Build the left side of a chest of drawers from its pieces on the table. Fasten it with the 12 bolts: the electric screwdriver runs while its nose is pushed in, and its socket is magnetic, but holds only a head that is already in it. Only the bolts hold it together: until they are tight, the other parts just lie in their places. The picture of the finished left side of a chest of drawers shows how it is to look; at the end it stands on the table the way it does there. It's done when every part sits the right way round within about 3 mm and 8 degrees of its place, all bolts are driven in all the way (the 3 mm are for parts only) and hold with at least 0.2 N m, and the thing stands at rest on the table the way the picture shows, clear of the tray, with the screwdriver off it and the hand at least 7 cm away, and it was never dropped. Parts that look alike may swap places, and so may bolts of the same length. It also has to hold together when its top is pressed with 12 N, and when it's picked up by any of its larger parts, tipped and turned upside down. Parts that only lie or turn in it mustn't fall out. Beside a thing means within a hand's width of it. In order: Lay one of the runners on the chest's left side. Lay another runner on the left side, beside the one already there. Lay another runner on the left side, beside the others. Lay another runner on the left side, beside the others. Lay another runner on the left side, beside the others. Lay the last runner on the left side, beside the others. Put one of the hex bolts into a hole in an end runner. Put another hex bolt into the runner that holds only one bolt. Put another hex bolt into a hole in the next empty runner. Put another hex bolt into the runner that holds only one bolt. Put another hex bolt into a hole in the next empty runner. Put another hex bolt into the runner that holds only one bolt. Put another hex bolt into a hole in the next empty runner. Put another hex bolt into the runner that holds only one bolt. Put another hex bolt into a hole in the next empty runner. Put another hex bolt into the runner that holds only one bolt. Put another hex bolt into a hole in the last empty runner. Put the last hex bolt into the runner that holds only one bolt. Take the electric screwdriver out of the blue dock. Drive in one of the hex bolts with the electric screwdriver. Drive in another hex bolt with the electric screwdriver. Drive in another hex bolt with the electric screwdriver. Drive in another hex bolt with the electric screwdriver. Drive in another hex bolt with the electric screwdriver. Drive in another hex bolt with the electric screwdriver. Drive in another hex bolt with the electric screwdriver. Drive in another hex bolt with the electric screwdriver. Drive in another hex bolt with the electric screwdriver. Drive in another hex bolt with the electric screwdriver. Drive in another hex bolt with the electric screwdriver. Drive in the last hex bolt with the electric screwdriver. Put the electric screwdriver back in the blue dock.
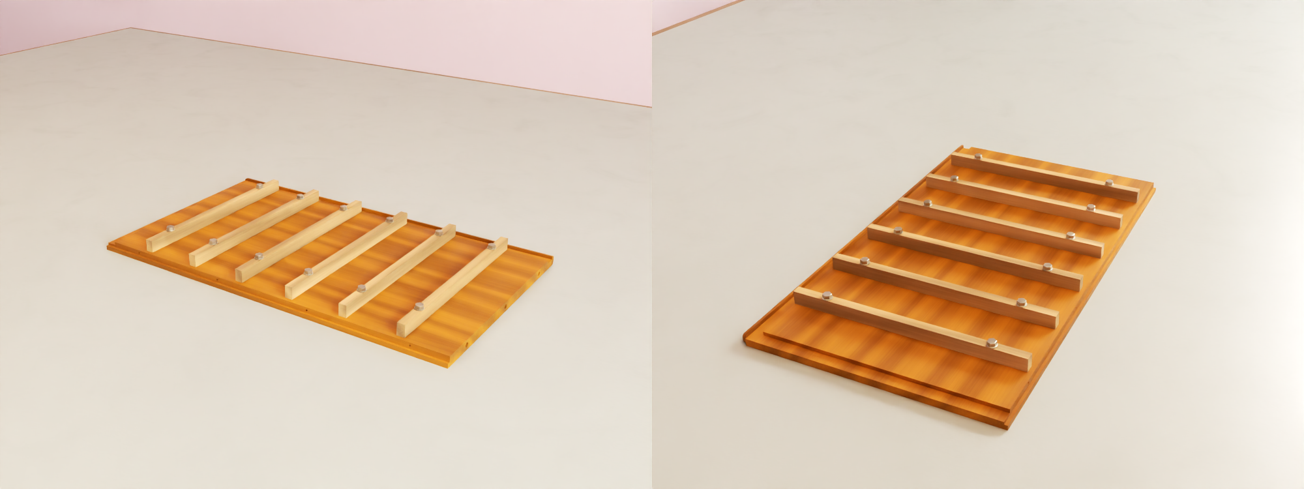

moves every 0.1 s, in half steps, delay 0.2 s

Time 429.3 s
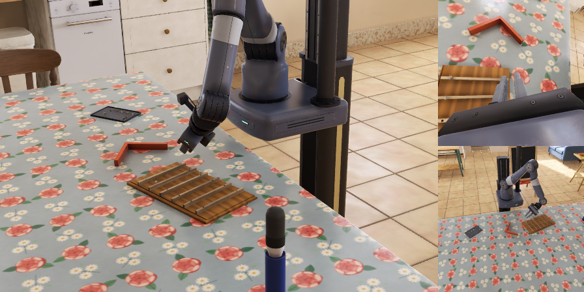C523 R468674660466571561549458576016e504557660

R448498594522484456500
R449498592518486455500
R449498590514488454500
R447498591510490455500
R445496591505490456500
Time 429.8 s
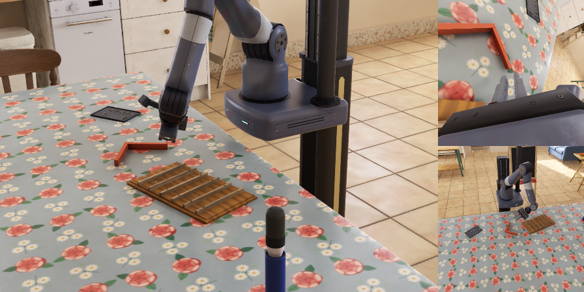C523 R454674685486568572513429569016e487558669

R445496591503490457500
R446496587501490459500
R447498590496488460500
R449498592494488461500
R449498592491488463500
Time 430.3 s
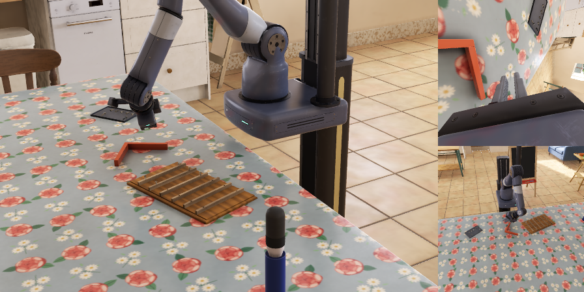C523 R439673709507567573477429567016e470559685

R450498588489486464500
R450498588488484466500
R450500588487482470500
R449500590487480472500
R449496592485478471500
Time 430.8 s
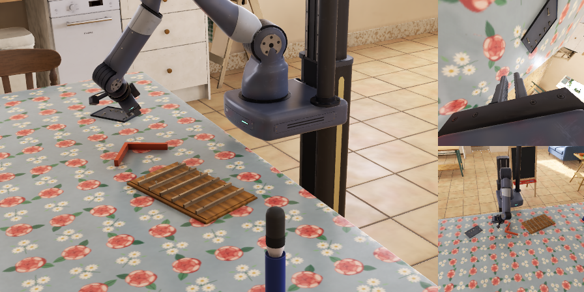C523 R426673734522570568447450568016e459562704

R449494590485478471500
R450494588486476474500
R448494588486474476500
R447494585486472476500
R448498579487472478500
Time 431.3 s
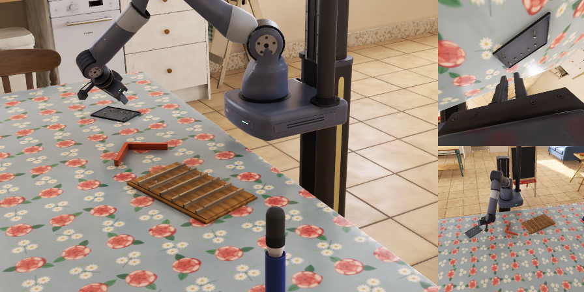C523 R412673759528573563423477560016e453567722

R456506571491474481500
R466516559491478485504
R479530540494486490500
R490538522497492495500
R497540510501496498497
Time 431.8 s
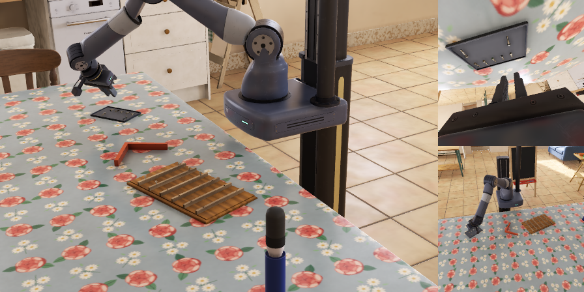C523 R400675779528574561410499543020e448575734

R499536502
R502526499499500502500
R502512499
hold
hold
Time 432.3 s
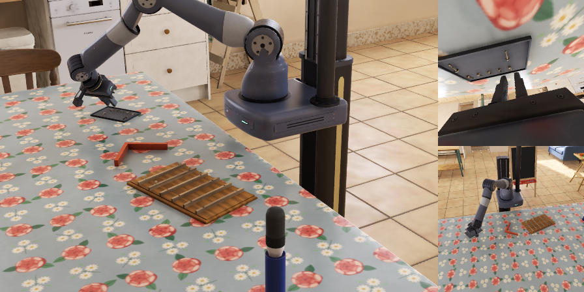C523 R399684781527574561409500541017e445583736

R502500501
hold
hold
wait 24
R500498500500500500497
R500502500
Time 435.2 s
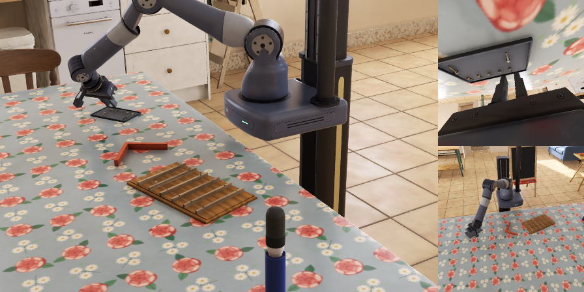C523 R399685781527575561409500541017e445584736

R498508499500502500497
R498512501
R499512502
R502510501
R502506501
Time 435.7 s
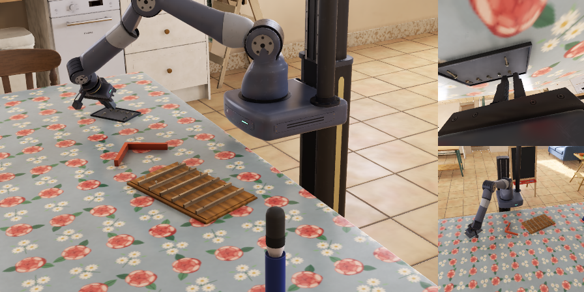C523 R398687781528574561409500542012e444586736

R500502500
R500500500500500500488
R502498499
hold
hold
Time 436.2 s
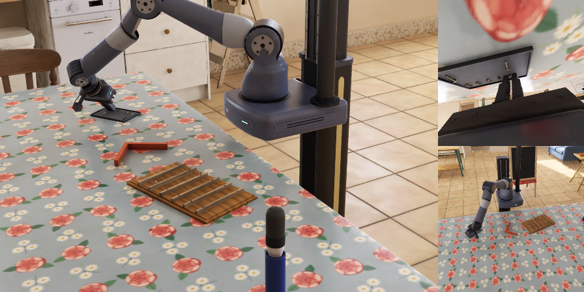C523 R398688781528574561409500541007e443587737

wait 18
R502496501
R502488501
R502476499501502502500
R506464493
R511458480503506503500
R519460459506510508500
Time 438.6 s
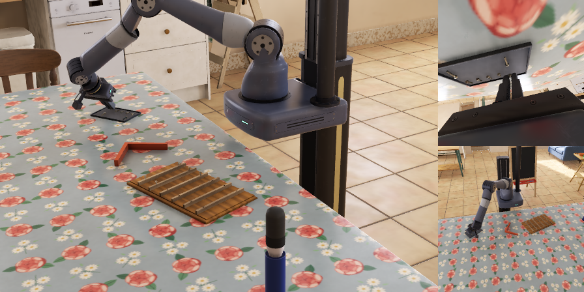C523 R398686781528574561409500542006e444585736

R527468439507514512500
R535480416510518515500
R539490407514522518500
R540494403515522521500
R540492403513520522500
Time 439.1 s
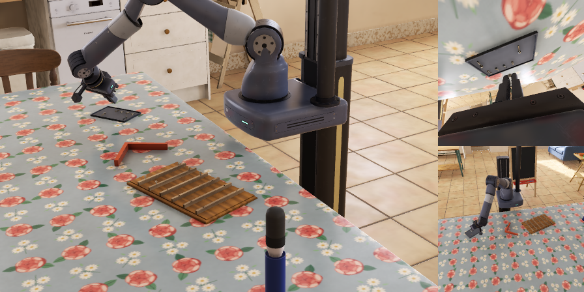C523 R405677765527572563416486552006e449574724

R540492405512518524500
R539492407514516526500
R539496407514516526500
R537498406513514528500
R539500407512512532500
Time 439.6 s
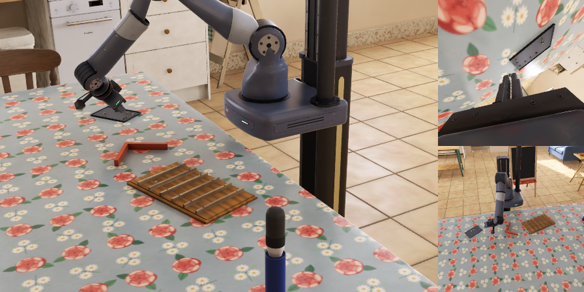C523 R414675741523569568430463561006e453569710

R541500407510512534500
R540498405508512533500
R538498403505512535500
R538496404504512538500
R537494406502510540500
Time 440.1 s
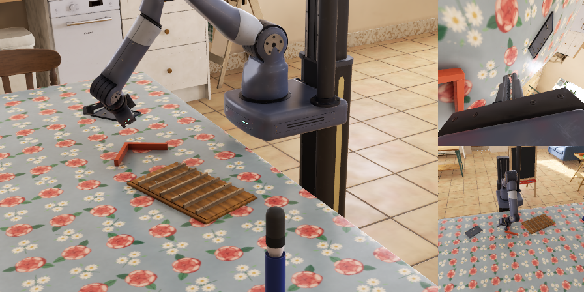C523 R424675714511567574453438563006e460566692

R539494407499510541500
R540496405498510541500
R540496403493512542500
R543498402489512543500
R542498404486514544500
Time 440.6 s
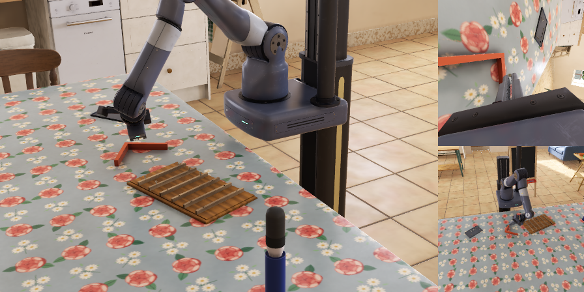C523 R434674687493566575485425564006e473565675

R540498405484514543500
R540496405481516542500
R541496407477518541500
R539494407473518540500
R537494406471520540500
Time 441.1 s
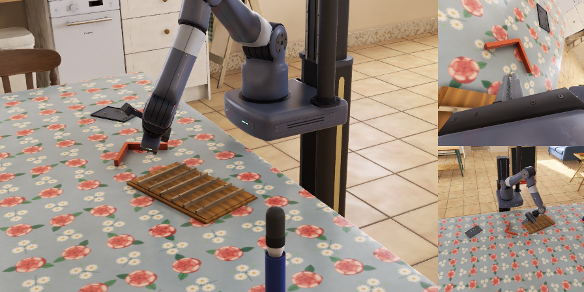C523 R445674660475568569524436573006e487565662

R535494406469522539500
R533498407468524537500
R532500409466524534500
R530506419468522529500
R525514438474518522500
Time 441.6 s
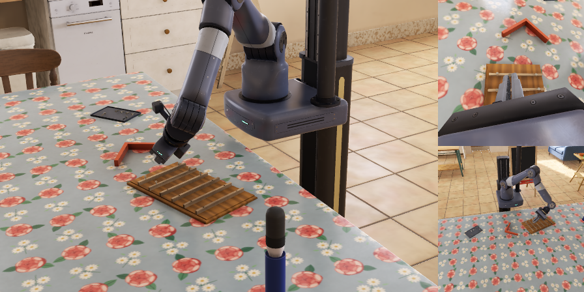C523 R454672633460572556558472577006e499568653

R517522459482512514500
R509530480490506508500
R504530493495502503500
R502522501
R499512502
